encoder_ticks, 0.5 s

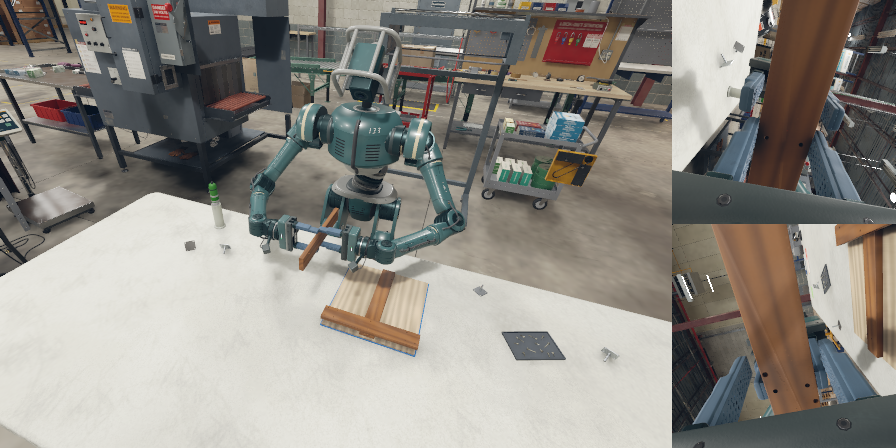R joints 37 27 -42 80 130 -60 5, 498 -9 961, 0 100 0, 0 0 -100, 64. L joints 38 34 -50 88 137 -51 3, 472 6 960, 1 -100 -1, 0 -1 100, 46. Torso joints 391. Base. Camera 1265 316 1595, -78 -26 -56, -34 94 4
2472,2356,1571,2959,3523,1371,2109,64,2485,2430,1474,3044,3606,1464,2078,46,391,0,0,2048

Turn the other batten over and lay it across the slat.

2455,2398,1603,2962,3545,1327,2099,64,2502,2454,1465,3058,3572,1455,2068,36,391,0,0,2048
